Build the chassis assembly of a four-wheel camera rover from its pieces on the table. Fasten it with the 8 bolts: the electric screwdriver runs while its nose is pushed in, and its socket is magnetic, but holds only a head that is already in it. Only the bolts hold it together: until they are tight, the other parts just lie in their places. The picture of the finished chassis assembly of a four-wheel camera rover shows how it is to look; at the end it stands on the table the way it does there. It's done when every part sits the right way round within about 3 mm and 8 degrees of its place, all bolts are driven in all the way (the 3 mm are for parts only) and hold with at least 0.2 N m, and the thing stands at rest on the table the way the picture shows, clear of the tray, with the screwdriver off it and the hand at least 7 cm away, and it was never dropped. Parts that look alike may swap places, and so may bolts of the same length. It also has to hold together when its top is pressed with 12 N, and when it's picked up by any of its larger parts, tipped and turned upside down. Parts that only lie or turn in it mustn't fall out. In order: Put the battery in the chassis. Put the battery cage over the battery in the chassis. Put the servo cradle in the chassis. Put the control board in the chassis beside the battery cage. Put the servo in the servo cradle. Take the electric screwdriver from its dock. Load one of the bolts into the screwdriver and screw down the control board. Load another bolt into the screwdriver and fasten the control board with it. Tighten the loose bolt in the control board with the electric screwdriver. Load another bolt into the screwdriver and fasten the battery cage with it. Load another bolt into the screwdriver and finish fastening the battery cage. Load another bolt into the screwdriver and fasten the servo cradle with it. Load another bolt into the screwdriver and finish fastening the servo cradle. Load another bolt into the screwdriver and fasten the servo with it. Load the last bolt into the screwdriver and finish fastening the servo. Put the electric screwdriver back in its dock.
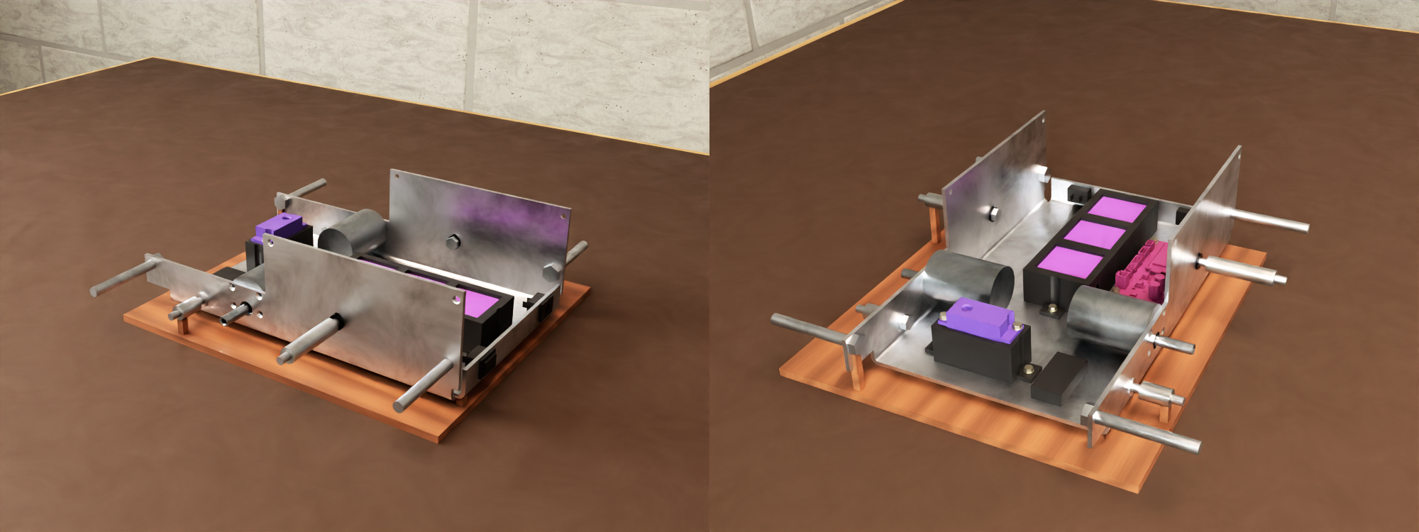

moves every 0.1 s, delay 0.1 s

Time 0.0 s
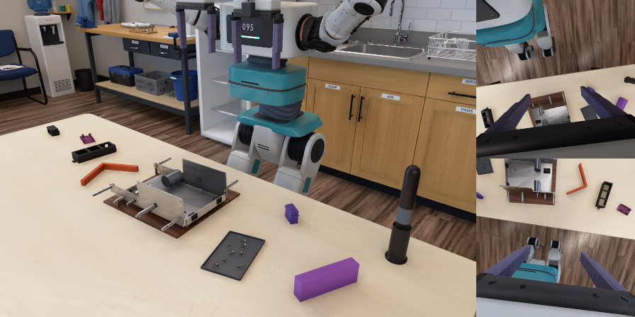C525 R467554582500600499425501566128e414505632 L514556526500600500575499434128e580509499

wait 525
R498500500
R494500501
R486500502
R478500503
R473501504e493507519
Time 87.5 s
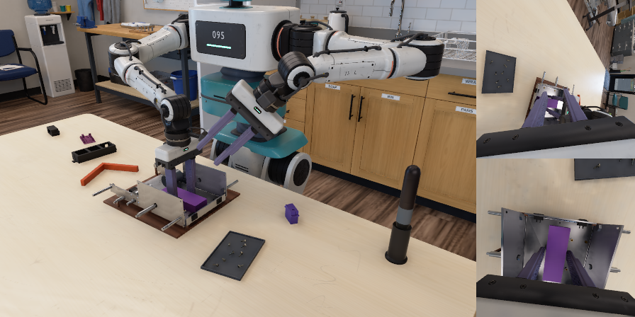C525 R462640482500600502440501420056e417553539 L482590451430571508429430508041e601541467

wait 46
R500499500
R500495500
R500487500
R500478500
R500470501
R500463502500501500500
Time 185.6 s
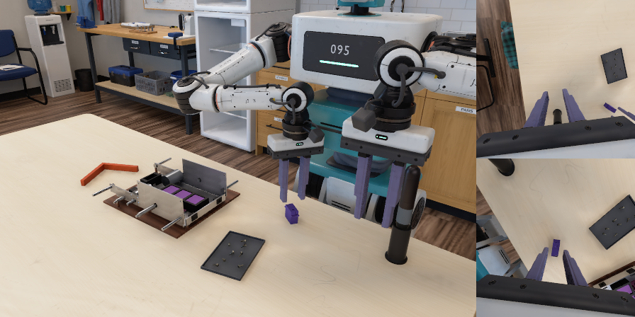C525 R535631465501600500403501475038e470571502 L558596393500600500419500559036e632542381

R500518500
R501513500
R501508499
R500505500
hold
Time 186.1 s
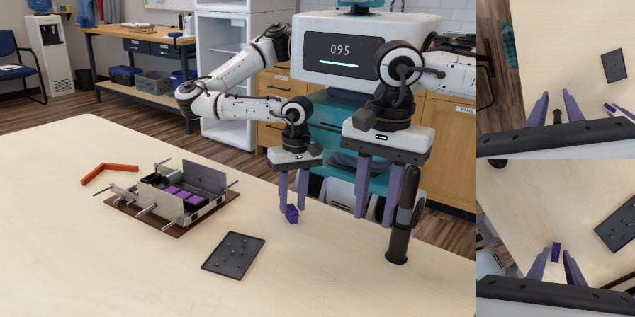C525 R535638465501600500403501475038e470574503 L558596393500600500419500559036e632542381

R500500500
R500500500500500500471
hold
hold
hold
hold
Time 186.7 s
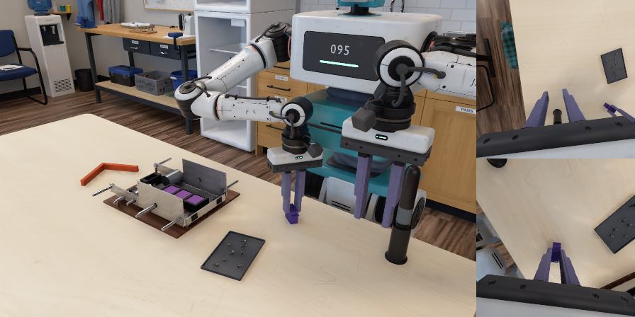C525 R535638465501600500403501475019e470574503 L558596393500600500419500559036e632542381

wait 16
R501497500
R500493500
R498487500500498500500
R495482500500497500500
R487477499500492500500
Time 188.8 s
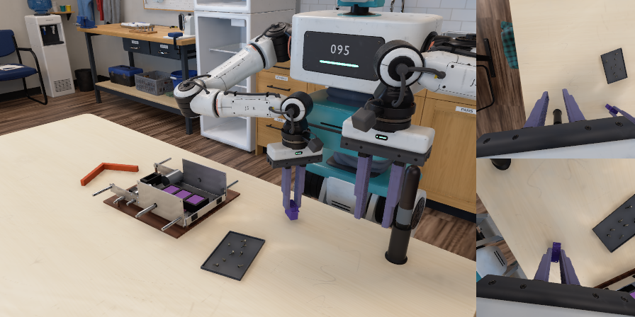C525 R534632465501600500404501471019e469571503 L558596393500600500419500559036e632542381

R478474498501487501500
R467474498501482502500
R460475499501477503500
R457476501501475502500
R455477503501475502500
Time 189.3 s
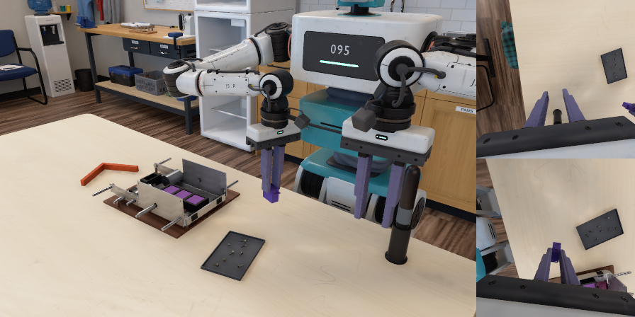C525 R517619465498600501420499440019e461558512 L558596393500600500419500559036e632542381

R454477505502475503500
R454477508502475503500
R454481511502475503500
R454486513502475503500
R453491516502475503500
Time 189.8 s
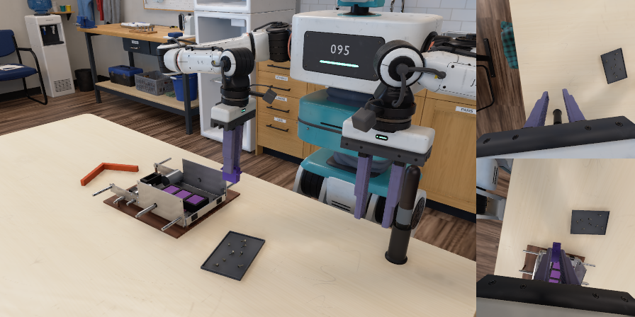C525 R491608470493600502456499410019e455549531 L558596393500600500419500559036e632542381

R452494520503474503500
R454496523503474503500e500491540
R457498524503473503500 Le500500500
R460499526504473502500
R461499530505473502500
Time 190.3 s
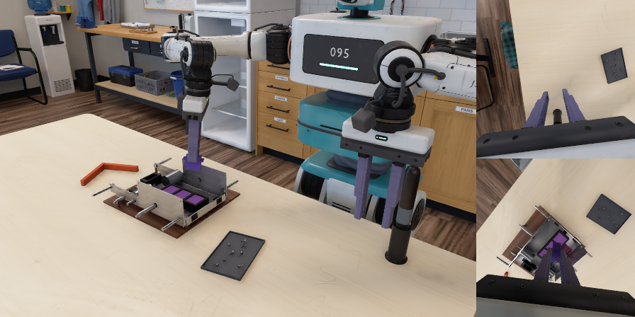C525 R467606483488599503504504400019e455545553 L558596393500600500419500559036e632542381

R464500532505472503500
R466499531504472503500
R468501530505472502500
R470504529505473502500
R471508526505474502500
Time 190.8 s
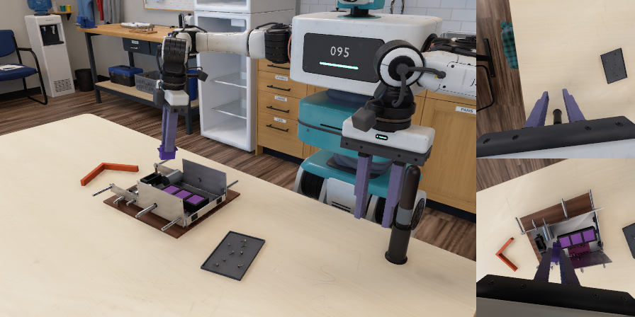C525 R447607501482598504557514419019e462545572 L558596393500600500419500559036e632542381

R473511522505476502500e510496519
R476514516504480502500
R480517511503485502500
R486521507502490501500
R491522504501494501500
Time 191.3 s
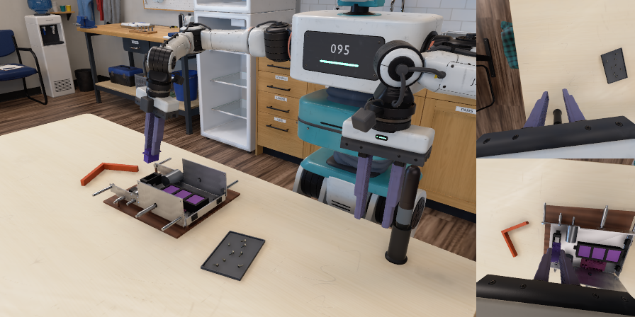C525 R436616508479598504577519439019e465544579 L558596393500600500419500559036e632541381

R496522502
R500520500
R501515499500500500500
R501508500
R501504500
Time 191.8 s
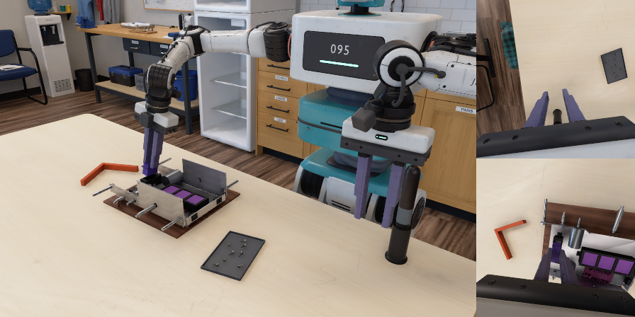C525 R435625508478598504578520441019e465546578 L558596393500600500419500559036e632541381

R500501500
hold
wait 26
R500501501
R500502501
R500504500
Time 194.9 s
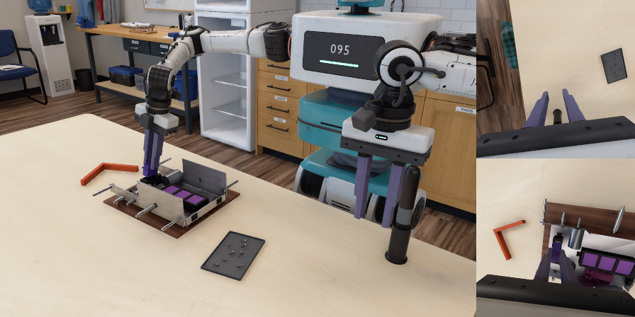C525 R435625508478598504578520441019e465546578 L558596393500600500419500559036e632541381

R500504500
R501503500
R502502500
hold
R501501500500500498500
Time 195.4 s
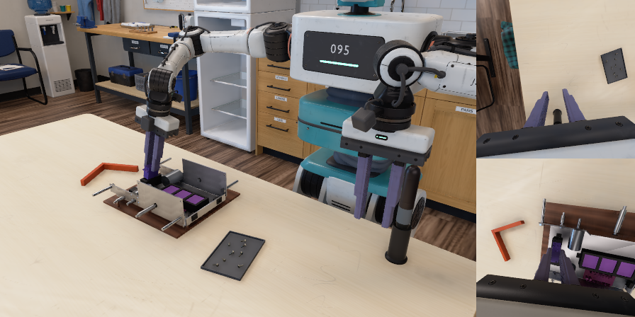C525 R436627508478598504578520441019e465546578 L558596393500600500419500559036e632541381

R500501500499500494500
R498501500498500492500
R497501500498500491500
R497502501499500491500
R498502501499500491500
